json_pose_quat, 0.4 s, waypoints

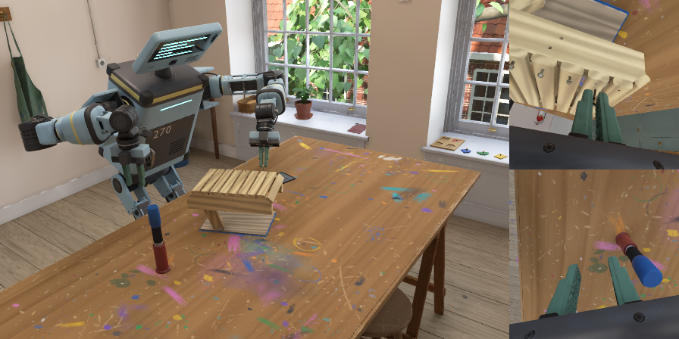R 424 -428 280, 0 0 -100, 91 41 0, 35. L 570 36 204, 32 -54 -78, 86 51 0, 6. Base. Camera 1550 -1178 868, -59 70 -40, 78 62 -6
{"right": {"position": [0.424, -0.428, 0.280], "rotation": [0.001, -0.543, -0.840, 0.000], "gripper": 0.035}, "left": {"position": [0.570, 0.036, 0.204], "rotation": [0.287, 0.468, 0.819, -0.165], "gripper": 0.006}, "base": [0.000, 0.000, 0.000]}

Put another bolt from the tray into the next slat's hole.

{"left": {"position": [0.569, 0.036, 0.197], "gripper": 0.000}}
